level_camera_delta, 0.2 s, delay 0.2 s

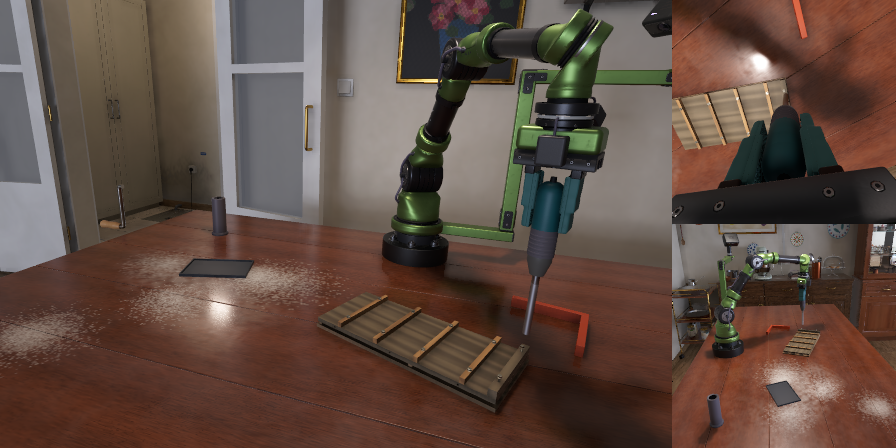R 289 137 532, 3 100 4, 76 0 -65, 35. Camera 371, 1 27 96, 100 -3 0

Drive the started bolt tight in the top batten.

R500510504500500500490
